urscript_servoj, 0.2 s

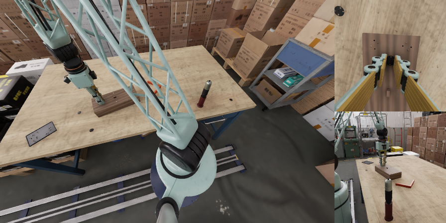R joints 5 31 120 0 29 -58, 665 -51 84, -1 0 -100, 81 -58 0, 20. Torso joints 9. Base. Camera 16 148 668, 29 -49 -82, -86 -51 0
servoj([0.0790, 0.5391, 2.0974, -0.0019, 0.5117, -1.0208])
rq_move(227)
set_torso([0.009])
set_base([0.000, 0.000, 0.0000])

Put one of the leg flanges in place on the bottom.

servoj([0.0790, 0.5403, 2.0979, -0.0019, 0.5099, -1.0208])
rq_move(241)
